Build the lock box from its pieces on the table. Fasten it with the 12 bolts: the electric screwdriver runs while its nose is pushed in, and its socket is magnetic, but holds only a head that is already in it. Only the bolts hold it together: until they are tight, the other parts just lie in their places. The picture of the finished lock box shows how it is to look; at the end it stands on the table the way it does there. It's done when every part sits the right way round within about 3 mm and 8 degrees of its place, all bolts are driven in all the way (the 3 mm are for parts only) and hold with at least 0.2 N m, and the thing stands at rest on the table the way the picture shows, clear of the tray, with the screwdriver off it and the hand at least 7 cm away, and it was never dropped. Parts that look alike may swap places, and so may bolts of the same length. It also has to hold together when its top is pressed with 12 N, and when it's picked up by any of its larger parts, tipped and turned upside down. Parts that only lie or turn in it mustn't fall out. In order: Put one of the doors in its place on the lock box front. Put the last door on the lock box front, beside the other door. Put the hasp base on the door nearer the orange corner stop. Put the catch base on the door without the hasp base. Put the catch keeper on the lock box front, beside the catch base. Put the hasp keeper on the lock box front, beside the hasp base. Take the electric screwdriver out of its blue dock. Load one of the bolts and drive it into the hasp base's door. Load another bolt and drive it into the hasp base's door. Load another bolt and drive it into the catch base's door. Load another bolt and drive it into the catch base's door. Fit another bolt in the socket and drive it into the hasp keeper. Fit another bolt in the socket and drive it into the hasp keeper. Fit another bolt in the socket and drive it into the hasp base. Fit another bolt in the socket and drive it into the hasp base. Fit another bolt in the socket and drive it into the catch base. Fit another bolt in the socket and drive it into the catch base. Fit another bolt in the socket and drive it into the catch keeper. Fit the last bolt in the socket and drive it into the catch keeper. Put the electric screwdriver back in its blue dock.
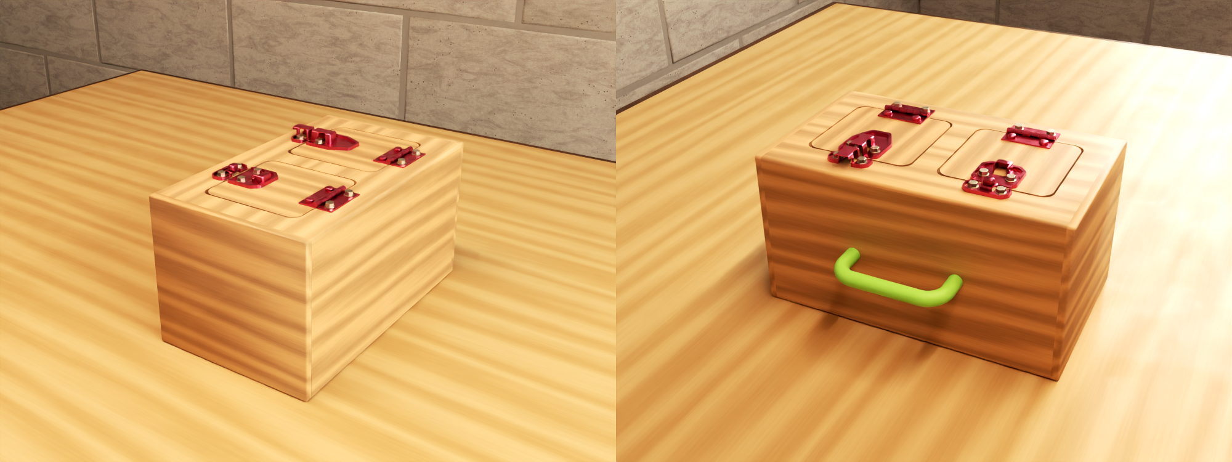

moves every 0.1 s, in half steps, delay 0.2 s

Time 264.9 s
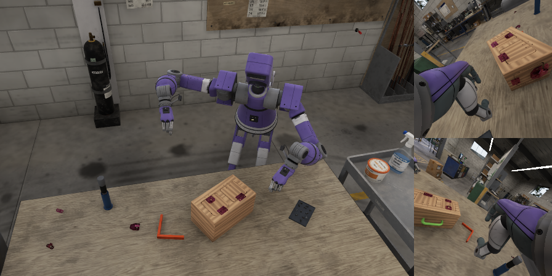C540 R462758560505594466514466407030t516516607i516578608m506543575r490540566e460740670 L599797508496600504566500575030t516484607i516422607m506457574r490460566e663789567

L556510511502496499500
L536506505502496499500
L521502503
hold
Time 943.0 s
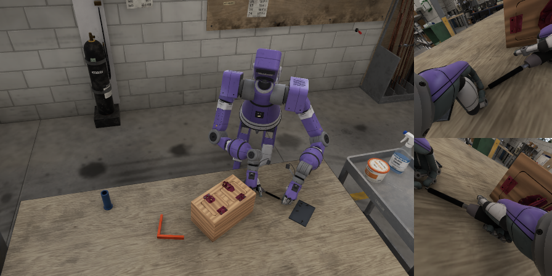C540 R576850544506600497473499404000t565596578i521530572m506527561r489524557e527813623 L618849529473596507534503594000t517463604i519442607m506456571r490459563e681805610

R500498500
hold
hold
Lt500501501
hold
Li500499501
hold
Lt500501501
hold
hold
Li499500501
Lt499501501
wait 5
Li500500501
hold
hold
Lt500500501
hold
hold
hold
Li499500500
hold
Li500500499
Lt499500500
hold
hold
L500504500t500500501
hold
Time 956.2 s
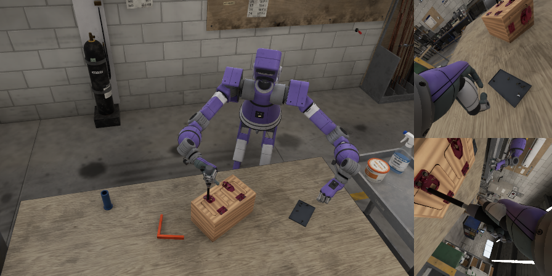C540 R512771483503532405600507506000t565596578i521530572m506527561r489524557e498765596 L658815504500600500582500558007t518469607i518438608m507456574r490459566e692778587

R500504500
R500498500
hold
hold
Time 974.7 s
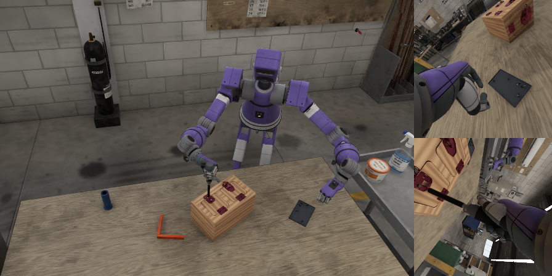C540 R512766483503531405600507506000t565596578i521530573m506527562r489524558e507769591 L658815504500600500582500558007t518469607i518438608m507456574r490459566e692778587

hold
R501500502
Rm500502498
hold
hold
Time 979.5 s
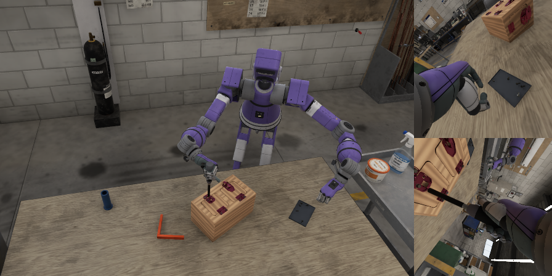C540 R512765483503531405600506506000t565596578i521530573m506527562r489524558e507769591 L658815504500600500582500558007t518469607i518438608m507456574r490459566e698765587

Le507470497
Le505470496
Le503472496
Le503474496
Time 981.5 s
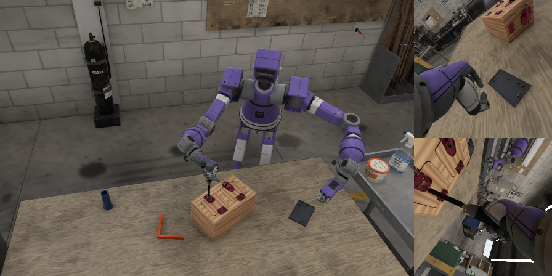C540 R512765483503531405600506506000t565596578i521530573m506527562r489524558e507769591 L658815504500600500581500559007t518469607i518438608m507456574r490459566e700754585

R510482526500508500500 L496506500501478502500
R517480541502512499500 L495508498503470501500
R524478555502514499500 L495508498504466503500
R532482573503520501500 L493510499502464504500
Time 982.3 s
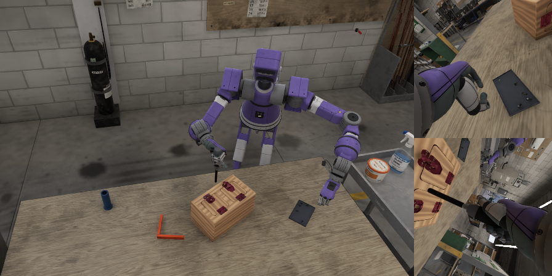C540 R521758506482531407598507483000t565596578i521530573m506527562r489524558e503788606 L656819503497600502548500588007t518469607i518438608m507456574r490459566e702753588

R537484584502524499500 L493510499500462504500
R530486570502520499500 L493510499502464504500
R524488555502518499500 L493510499502462504500
R515492537502512499500 L493510499499462503500e494502492
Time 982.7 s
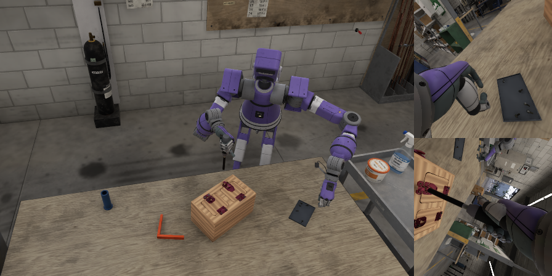C540 R528755524467532411594506467000t565596578i521530573m506527562r489524558e504794612 L655821503493600501522500597007t518469607i518438608m507456574r490459566e702754588

R508494523502508499500 L491510500499462503500
R503498512 L492510497500462504500
L493512499500462504500
L493512499500462504500
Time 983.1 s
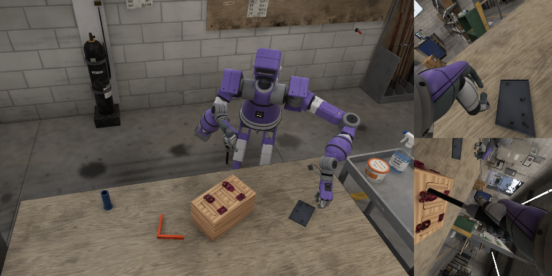C540 R530754530461532414592506461000t565596578i521530573m506527562r489524558e505795612 L653823503491600499494501600007t518469607i518438608m507456574r490459566e700755586

L493510499499464503500
L493510499499464503500
L491512500499462503500
L494512501499462503500
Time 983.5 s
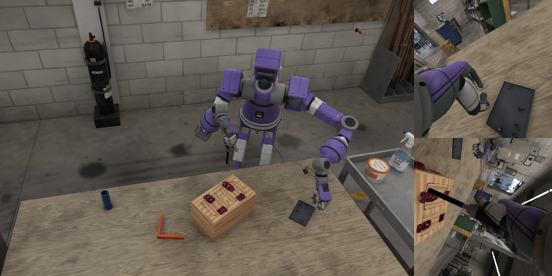C540 R530754530461532414592506461000t565596578i521530573m506527562r489524558e505795612 L651826502489599495466501594007t518469607i518438608m507456574r490459566e698759583

L494510501499464503500
L491510500499464503500e476512478
L490510498496462502500
L492510497496462502500
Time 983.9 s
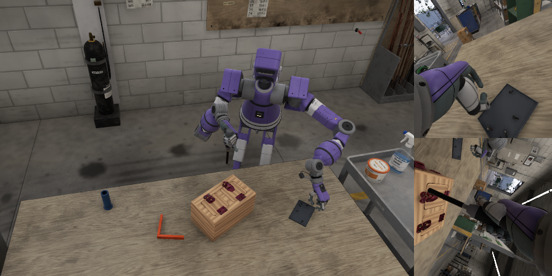C540 R530754530461532414592506461000t565596578i521530573m506527562r489524558e505795612 L650828502488599491441500581007t518469607i518438608m507456574r490459566e693762579

L491512500499462503500
L493512499498462501500
L491510500496464502500
L491510500496464502500
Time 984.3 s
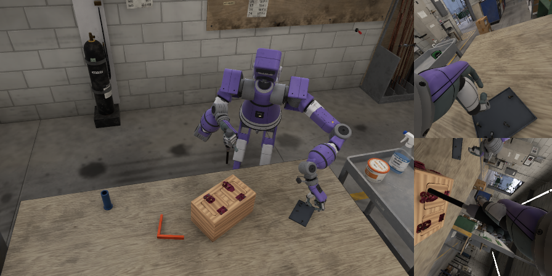C540 R530754530461532414592506461000t565596578i521530573m506527562r489524558e505795612 L648830501490598486421501561007t518469607i518438608m507456574r490459566e687766575

L491510500498464501500e466512478
L491510500498462501500
L493510499496462500500
L491512500496462500500
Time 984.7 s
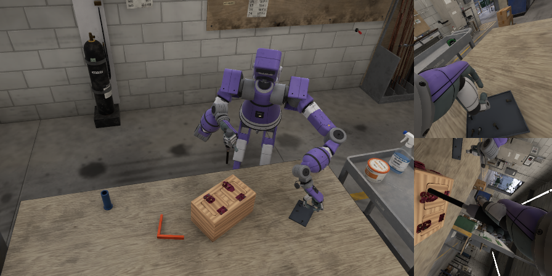C540 R530754530461532414592506461000t565596578i521530573m506527562r489524558e505795612 L647832501493598481407501537007t518469607i518438608m507456574r490459566e680770570

L491510500496464500500
L491510500498464501500
L493512499498464501500
L491512500497464499500
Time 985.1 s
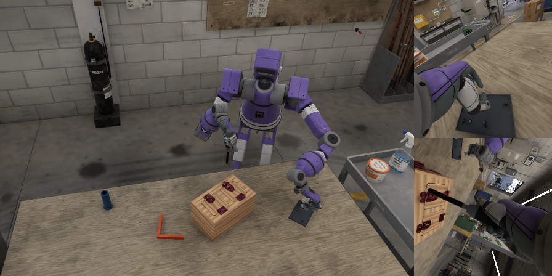C540 R530754530461532414592506461000t565596578i521530573m506527562r489524558e505795612 L645834501499597477400501509007t518469607i518438608m507456574r490459566e671774567

L491510500496462497500
L490510498495462498500e453506484
L492510497496464500500
L493508499497470499500
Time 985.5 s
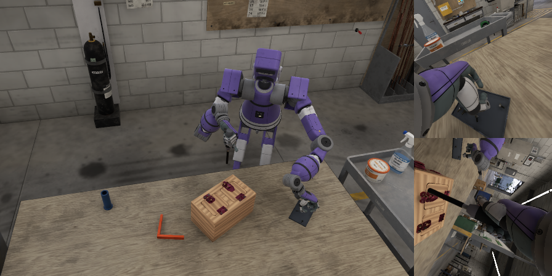C540 R530754530461532414592506461000t565596578i521530573m506527562r489524558e505795612 L643837500506597475402502481007t518469607i518438608m507456574r490459566e661776564

L493506499497476499500
L496504500497484499500
L497504499500490500500
hold
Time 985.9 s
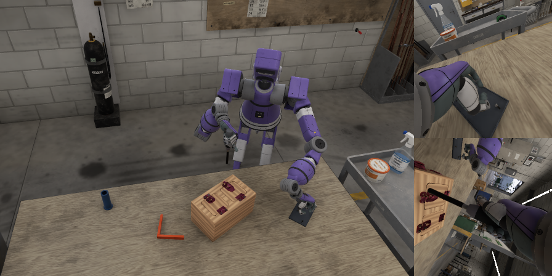C540 R530754530461532414592506461000t565596578i521530573m506527562r489524558e505795612 L642838500511596475407501463007t518469607i518438608m507456574r490459566e654777562

L500500500500498500500
hold
hold
hold
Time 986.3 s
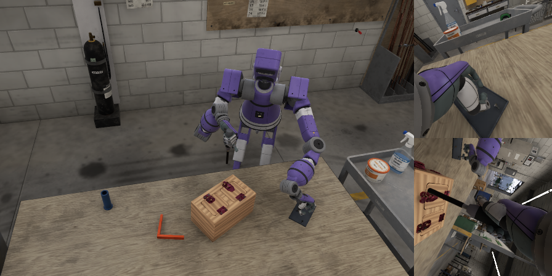C540 R530754530461532414592506461000t565596578i521530573m506527562r489524558e505795612 L642839500512596475408502461007t518469607i518438608m507456574r490459566e653777562

hold
B500499501
B501496503
B502492507
B503489510
B504485514
B505481517
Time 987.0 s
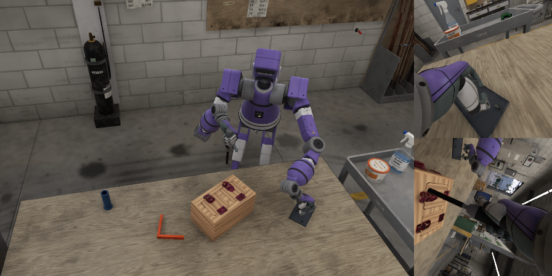C540 R529754529462532413592506462000t565596578i521530573m506527562r489524558e503795610 L642839501512596475408501460007t518469607i518438608m507456574r490459566e652777563

B506478519
B507476522
B507473525
B508469528
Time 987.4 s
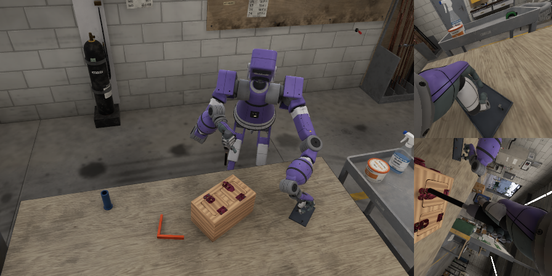C540 R527754525466532411594506467000t565596578i521530573m506527562r489524558e496795605 L642839503514596476411501455007t518469607i518438608m507456574r490459566e648777566

B509468528
B510466530
B510465532
B510463534
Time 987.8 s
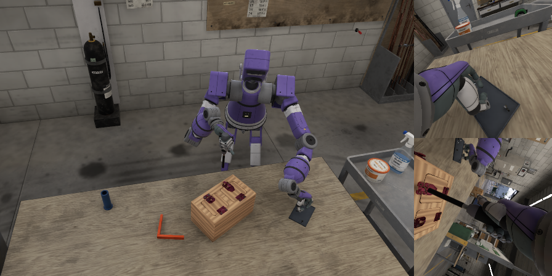C540 R525754520474532409597506475000t565596578i521530573m506527562r489524558e487795596 L640839507516596477415501448007t518469607i518438608m507456574r490459566e641777571

B510462535
B511461535
B511461535
B511462534
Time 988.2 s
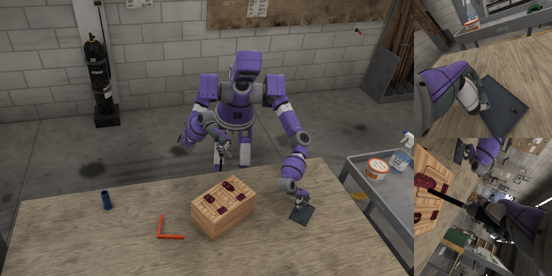C540 R523754513484532407599506485000t565596578i521530573m506527562r489524558e477795584 L639839512518596479421501439007t518469607i518438608m507456574r490459566e633777576

B510463533
R503498501 B510464533
B510466532
B509467530
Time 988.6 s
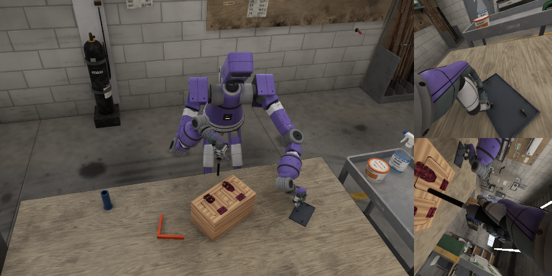C540 R521754505493532406600506495000t565596578i521530573m506527562r489524558e469795572 L637839517520596481427501431007t518469607i518438608m507456574r490459566e624777579

B508469527
B508471526
B507474523
L502500499 B506477521
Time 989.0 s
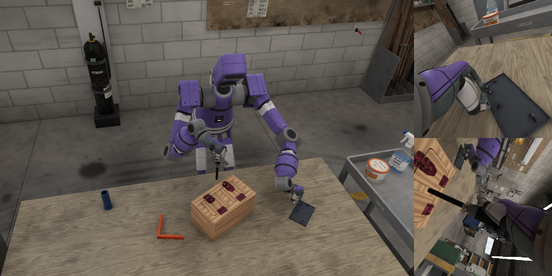C540 R521754499502532405600506504000t565596578i521530573m506527562r489524558e463795561 L635839521522596483434501425007t518469607i518438608m507456574r490459566e617777582

B505480518
B504484515
B504487512
B503491508
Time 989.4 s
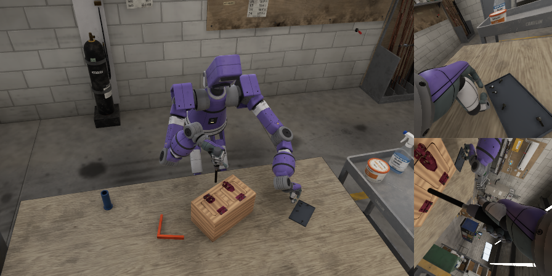C540 R521754494507532406599506510000t565596578i521530573m506527562r489524558e459795554 L633839523523596484438502421007t518469607i518438608m507456574r490459566e612777583

B501495504
hold
hold
hold
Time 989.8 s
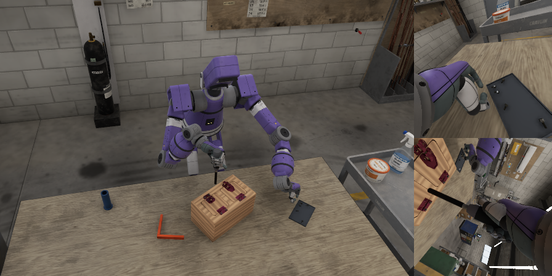C540 R521754493510532406599506512000t565596578i521530573m506527562r489524558e458795551 L633839524523596485440502420007t518469607i518438608m507456574r490459566e611777583

hold
hold
hold
hold
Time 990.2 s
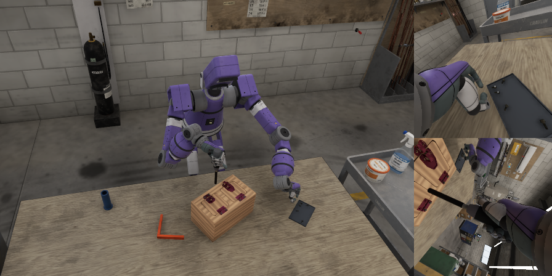C540 R521754493510532406599506512000t565596578i521530573m506527562r489524558e458795552 L633839524523596485440502420007t518469607i518438608m507456574r490459566e611777583

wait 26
L502502499500502500500
L505504497500506500500
L511510495500510500500
L519516489500518500500
L525522486500522500500
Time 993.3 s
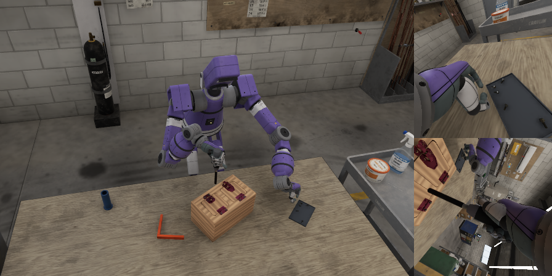C540 R521754493510532406599506512000t565596578i521530573m506527562r489524558e458795552 L633839523522596484438501422007t518469607i518438608m507456574r490459566e611778583

L522522485500522500500
L519522489500518500500
L510518493497510499500
L504516498497504499500
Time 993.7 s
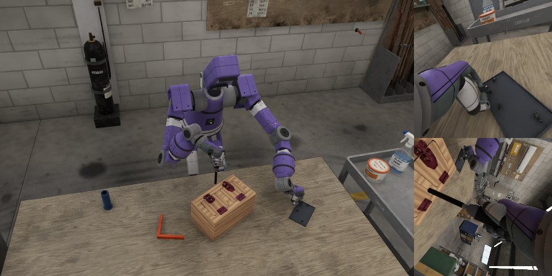C540 R521754493510532406599506512000t565596578i521530573m506527562r489524558e458795552 L638844520520596481426502432007t518469607i518438608m507456574r490459566e611778584

L500512500
L500508500
hold
Li499498501
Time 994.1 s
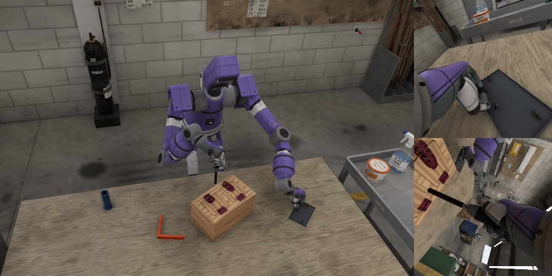C540 R521754493510532406599506512000t565596578i521530573m506527562r489524558e458795552 L639846520520596480425502434006t518469607i518439607m507456574r490459566e611779584

hold
Li499498502
hold
L498506501i499497503
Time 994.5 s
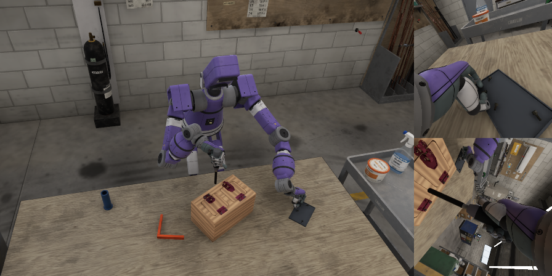C540 R521754493510532406599506512000t565596578i521530573m506527562r489524558e458795552 L639846520520596480424502434007t518469607i518438606m507456574r490459566e610779584

L498506501501500502500
L498504501
hold
L500504500
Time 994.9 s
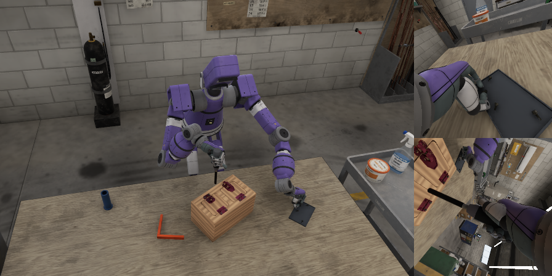C540 R521754493510532406599506512000t565596578i521530573m506527562r489524558e458795552 L639846520520596480424502435007t518469607i518438607m507456574r490459566e610779584

hold
hold
Li499497502
hold
hold
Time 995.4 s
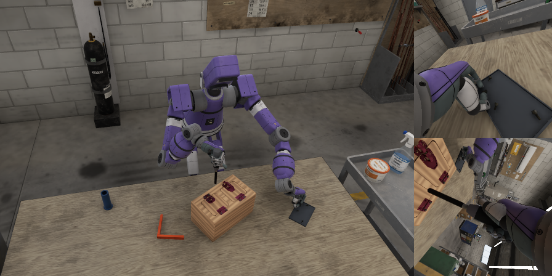C540 R521754493510532406599506512000t565596578i521530573m506527562r489524558e458795552 L639846520519596480424502435007t518469607i518438608m507456574r490459566e610779584

hold
Le491524509
L501504502
L499504503
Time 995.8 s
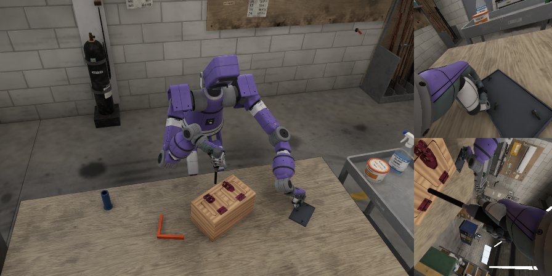C540 R521754493510532406599506512000t565596578i521530573m506527562r489524558e458795551 L639846520519596480424502435007t518469607i518437608m507456574r490459566e610781584

hold
hold
Li500499502
L500502500
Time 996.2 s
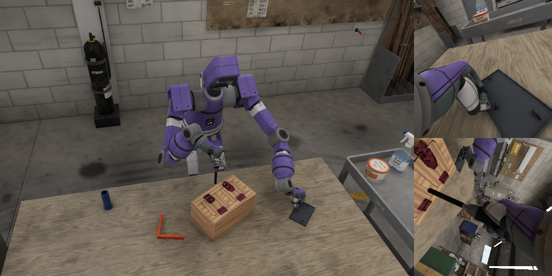C540 R521754493510532406599506512000t565596578i521530573m506527562r489524558e458795551 L639846520519596480424502435008t518469607i518436608m507456574r490459566e610782585

L500500500
L500498500i499499501
L500496500
L495488503i499500500
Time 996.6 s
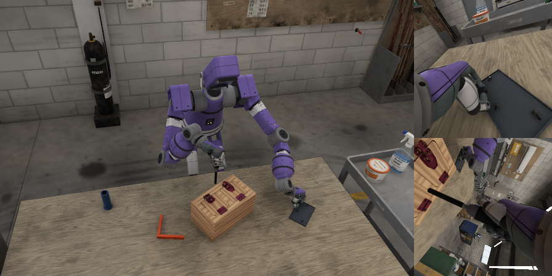C540 R521754493510532406599506512000t565596578i521530573m506527562r489524558e458795551 L639846520519596480424502435008t518469607i518436609m507456574r490459566e610782585

L490478507i500501499
L482474513i501501498
L477474517
L476480515i500501499
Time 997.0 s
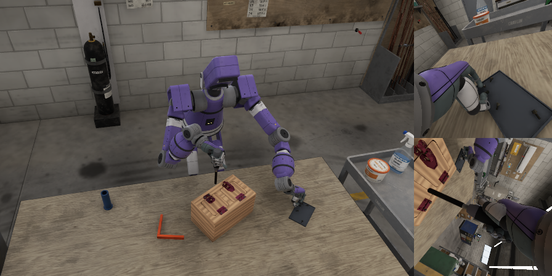C540 R521754493510532406599506512000t565596578i521530573m506527562r489524558e458795551 L637842521519596480424501435008t518469607i517436609m507456574r490459566e612781587

L483488510
L489494505
hold
hold
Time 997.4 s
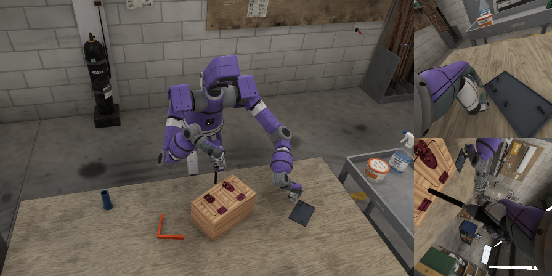C540 R521754493510532406599506512000t565596578i521530573m506527562r489524558e458795551 L633839524519596480424501435007t518469607i518437608m507456574r490459566e614782589

hold
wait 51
L501500502500502500500
hold
L501502502500502500500
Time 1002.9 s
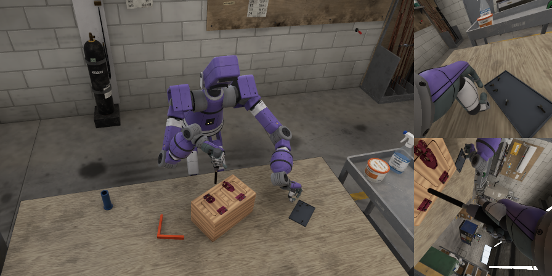C540 R521754493510532406599506512000t565596578i521530573m506527562r489524558e458795551 L633839524519596480424501435007t518469607i518437608m507456574r490459566e614782590

L503502501500504500500
L503500501500504500500
hold
L498500501500502500500
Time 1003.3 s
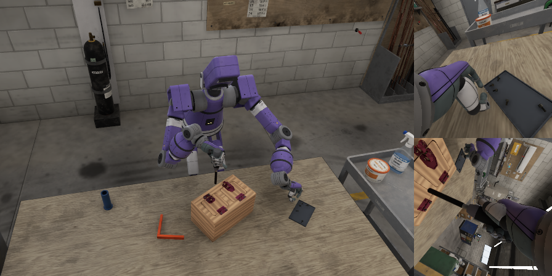C540 R521754493510532406599506512000t565596578i521530573m506527562r489524558e458795551 L633839524519596480423501437007t518469607i518437608m507456574r490459566e615782590

hold
L500500500
hold
hold
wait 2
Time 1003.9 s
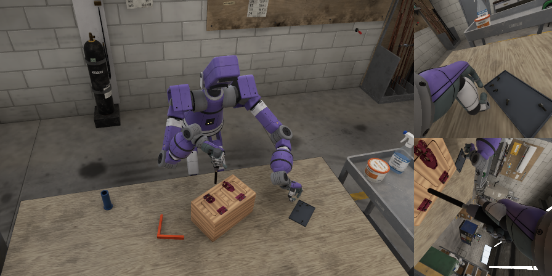C540 R521754493510532406599506512000t565596578i521530573m506527562r489524558e458795551 L633839524518596479422501437007t518469607i518437608m507456574r490459566e615782591

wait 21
L505504496
L510508493
L516514488500498500500
L522520485
L520524486
L517524490499498498500
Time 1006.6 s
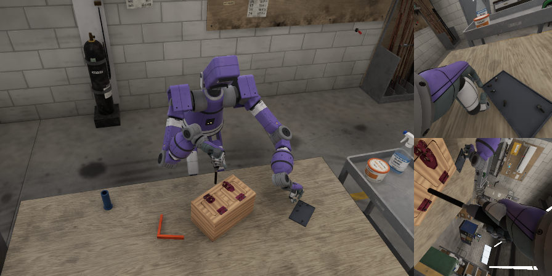C540 R521754493509532406599506512000t565596578i521530573m506527562r489524558e458795551 L636841522518596480423501437007t518469607i518437608m507456574r490459566e613782588

L510520493
L503516496
L500512500
L500510500
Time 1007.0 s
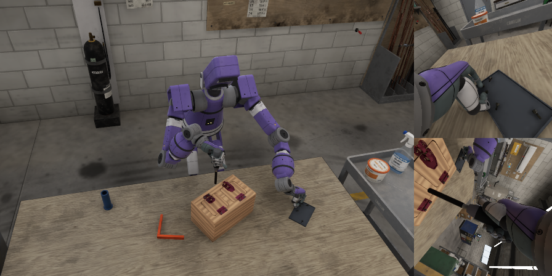C540 R521754493509532406599506512000t565596578i521530573m506527562r489524558e458795551 L639846520519596480423502436007t518469607i518437608m507456574r490459566e610782586

hold
hold
hold
hold
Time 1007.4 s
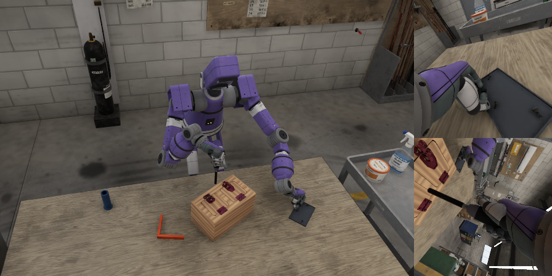C540 R521754493510532406599506512000t565596578i521530573m506527562r489524558e458795551 L639848520519596480423502436007t518469607i518438608m507456574r490459566e609783585

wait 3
L500502500
L500504500
L500504500
L500504500
hold
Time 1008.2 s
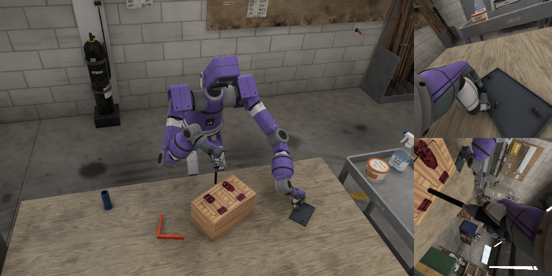C540 R521754493510532406599506512000t565596578i521530573m506527562r489524558e458795551 L639848520519596480423502436007t518469607i518438608m507456574r490459566e609783585

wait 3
Lt499500500
Le487518506
hold
hold
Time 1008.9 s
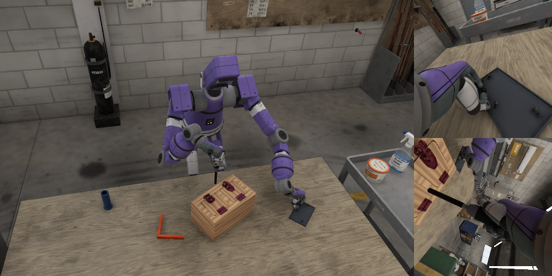C540 R521754493510532406599506512000t565596578i521530573m506527562r489524558e458795551 L639848519519596480423502436007t517468606i518438608m507456574r490459566e608784586

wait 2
Lt500499500
Lt500497499i500502499r500500499
Lt501496498i501504498m500500497r500500497
hold
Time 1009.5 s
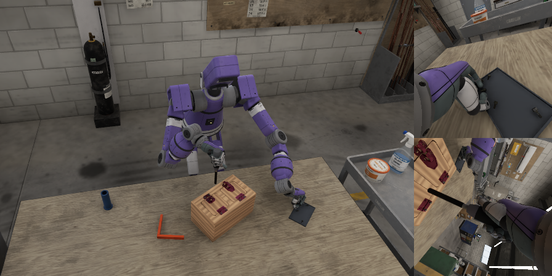C540 R521754493510532406599506512000t565596578i521530573m506527562r489524558e458795551 L639848520519596480423502436007t518468606i518438608m507456574r490459566e607785586

Lt500497499m500500497r500500497
Lm500500497r500500497
Li500500501m500500497
Lt500498500i500501501m500500497r500500497
